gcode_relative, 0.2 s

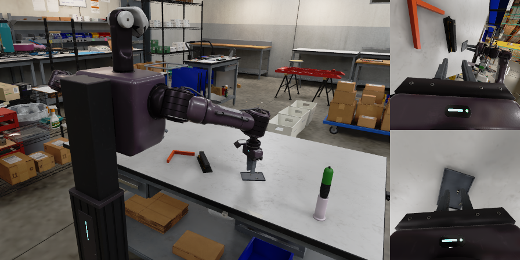R 560 -315 43, -1 0 -100, 58 81 0, 24. L 435 137 170, 37 -78 -50, 22 -45 86, 32. Base. Camera -654 -758 719, 79 51 -35, 55 -84 2

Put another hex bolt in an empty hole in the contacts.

T1 G91 G1 X1.2 Y1.0 Z-2.8 A-0.1 B-0.4 C-2.0 S10.0
